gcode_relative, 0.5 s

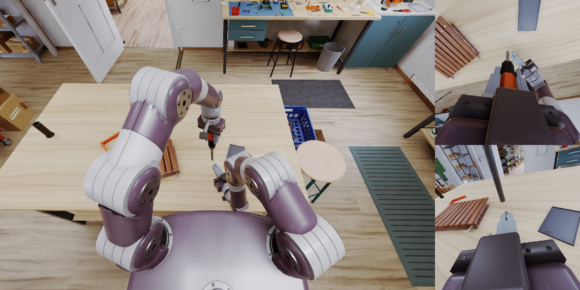R 431 22 880, 86 48 -17, 48 -88 -6, 2. L 463 36 1084, -1 1 -100, -43 -90 0, 31. Base. Camera 14 2 1714, 55 1 -83, 2 -100 0

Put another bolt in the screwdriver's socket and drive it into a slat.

T1 G91 G1 X9.4 Y14.9 Z0.1 A-1.5 B-3.1 C1.8 S0.1
T2 G91 G1 X0.0 Y0.0 Z0.0 A0.0 B0.0 C0.0 S0.0
